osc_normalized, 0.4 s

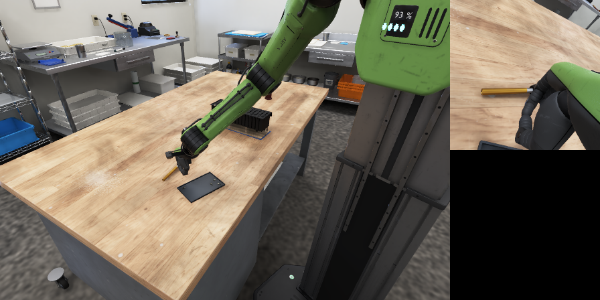R 231 -539 38, 4 -4 -100, -24 -97 3, 0, tips 18 39 106, 19 51 108, 7 45 64, -10 42 57. Base. Camera 571 133 606, -53 -66 -54, -78 63 0

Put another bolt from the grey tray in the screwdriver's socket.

[0.142, -0.143, -0.019, -0.001, -0.051, 0.423, 1.00, 0.000, 0.000, 0.000, 0.000, 0.000, 0.000, 0.000, 0.000, 0.000, 0.000, 0.000, 0.000, 0.000, 0.000, 0.000]
